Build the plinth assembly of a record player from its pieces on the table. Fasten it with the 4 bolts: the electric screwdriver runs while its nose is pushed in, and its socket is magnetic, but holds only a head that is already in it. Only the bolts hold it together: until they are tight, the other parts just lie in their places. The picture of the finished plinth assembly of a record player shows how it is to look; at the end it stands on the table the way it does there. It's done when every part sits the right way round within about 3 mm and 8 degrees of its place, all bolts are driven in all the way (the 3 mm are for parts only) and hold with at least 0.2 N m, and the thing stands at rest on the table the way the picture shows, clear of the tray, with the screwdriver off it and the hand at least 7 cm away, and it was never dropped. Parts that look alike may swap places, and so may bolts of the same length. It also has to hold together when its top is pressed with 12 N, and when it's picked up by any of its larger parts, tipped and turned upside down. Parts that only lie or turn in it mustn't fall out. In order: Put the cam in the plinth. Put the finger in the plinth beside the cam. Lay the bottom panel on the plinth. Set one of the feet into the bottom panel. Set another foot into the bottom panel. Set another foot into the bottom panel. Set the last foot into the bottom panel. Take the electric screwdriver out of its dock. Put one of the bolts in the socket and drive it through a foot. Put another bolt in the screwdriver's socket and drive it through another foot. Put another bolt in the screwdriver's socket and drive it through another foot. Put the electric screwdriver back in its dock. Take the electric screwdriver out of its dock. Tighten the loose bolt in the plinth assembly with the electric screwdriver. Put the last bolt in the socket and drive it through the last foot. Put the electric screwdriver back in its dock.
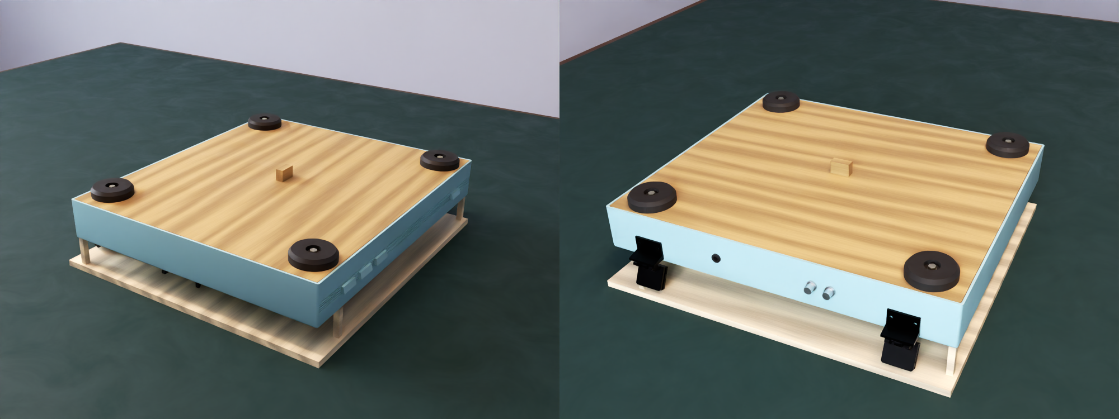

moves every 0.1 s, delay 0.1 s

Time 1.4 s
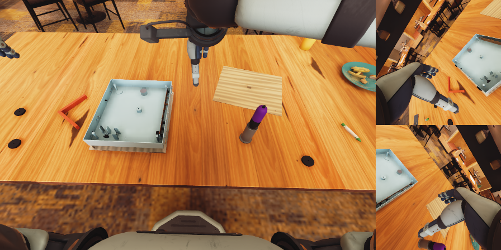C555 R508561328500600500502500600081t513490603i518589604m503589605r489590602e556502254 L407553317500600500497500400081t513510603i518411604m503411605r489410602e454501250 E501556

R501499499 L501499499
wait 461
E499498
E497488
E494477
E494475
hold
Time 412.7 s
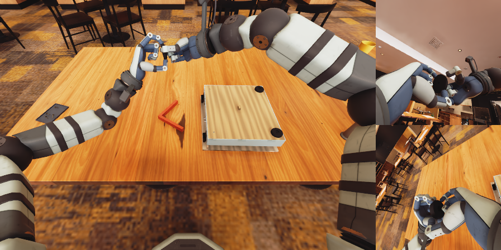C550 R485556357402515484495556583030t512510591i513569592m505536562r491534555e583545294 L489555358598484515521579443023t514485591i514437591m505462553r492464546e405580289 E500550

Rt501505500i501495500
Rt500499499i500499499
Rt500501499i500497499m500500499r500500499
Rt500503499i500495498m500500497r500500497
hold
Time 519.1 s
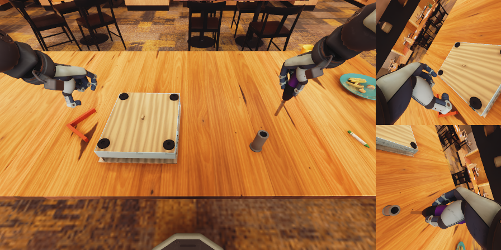C550 R574573341518598498466508594025t513516605i518552606m503554606r489546602e606528261 L436574332500600500475500403031t513491591i513430592m505464562r492466555e393532252 E500550

B503515500
L497500499 B505523500
B506531500
B507538500
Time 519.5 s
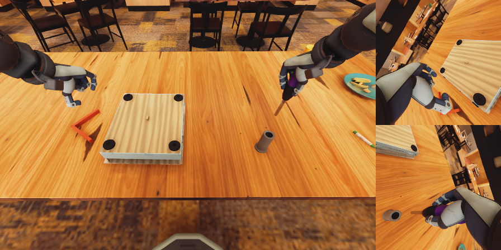C550 R574573341517598498465508594025t513516605i518552606m503554606r489546602e606528261 L435574332500600500475500403031t513491591i513430592m505464562r492466555e394533252 E500550

B508544500
B509550500
B510555500
B511560500
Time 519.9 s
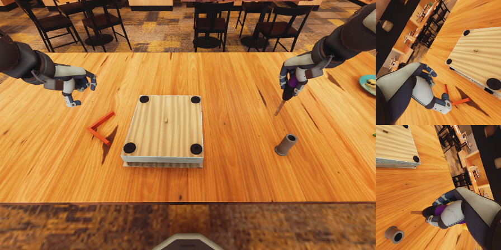C550 R574573341517598498465508594025t513516605i518552606m503554606r489546602e608528260 L435574332500600500475500403031t513491591i513430592m505464562r492466555e396533252 E500550

B512564501
B512567501
B512569500
B513571500
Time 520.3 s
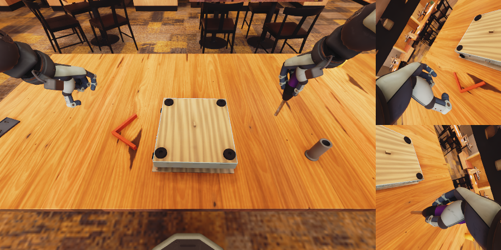C550 R574573341517598498465508594025t513516605i518552606m503554606r489546602e609527260 L436574332500600500475500403031t513491591i513430592m505464562r492466555e397532252 E500550

B513572500
B513572500
B513571500
B513569501
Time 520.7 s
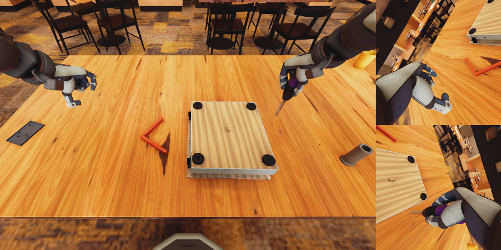C550 R574573341518598498466508594025t513516605i518552606m503554606r489546602e609528260 L436574332500600500475500403031t513491591i513430592m505464562r492466555e397532252 E500550

B512567501
B512563500
B511560500
B510554500
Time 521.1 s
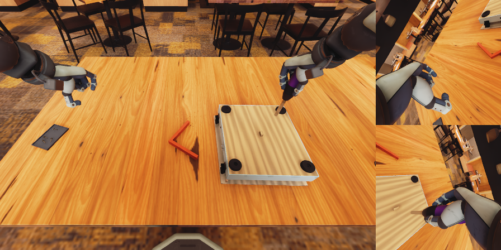C550 R574572341518598498466508594025t513516605i518552606m503554606r489546602e609528260 L436574332500600500475500403031t513491591i513430592m505464562r492466555e397532252 E500550

B509549500
B508543500
B507537500
B505529500
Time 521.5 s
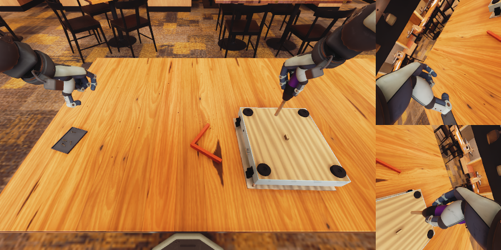C550 R574573341518598498466508594025t513516605i518552606m503554606r489546602e608527260 L436574332500600500475500403031t513491591i513430592m505464562r492466555e396532252 E500550

B504522500
B502514500
B501506500
hold
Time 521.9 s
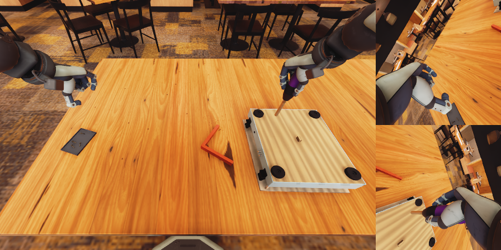C550 R575572341518598498466508594025t513516605i518552606m503554606r489546602e607528260 L436574332500600500475500403031t513491591i513430592m505464562r492466555e395532252 E500550

hold
hold
hold
hold
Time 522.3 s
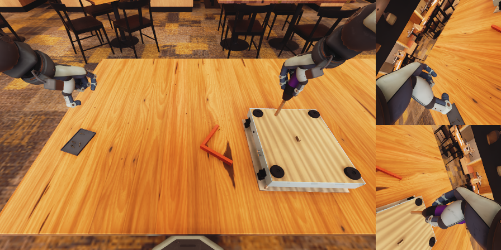C550 R574573341517598498466508594025t513516605i518552606m503554606r489546602e605528261 L436574332500600500475500403031t513491591i513430592m505464562r492466555e393532252 E500550

hold
hold
hold
hold
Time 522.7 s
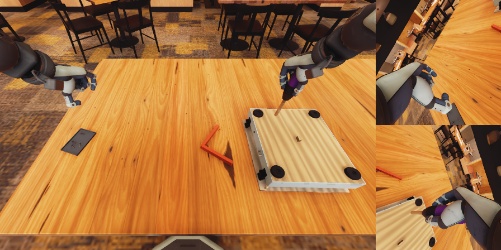C550 R574573341518598498466508594025t513516605i518552606m503554606r489546602e606528261 L436574332500600500475500403031t513491591i513430592m505464562r492466555e393532252 E500550

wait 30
L499500499500499500500t500497500i500503500
L498501499500496500500t501494500i501506500
L496504498500492500500t501491500i501509500
L494507498501488500500t502489500i502510500
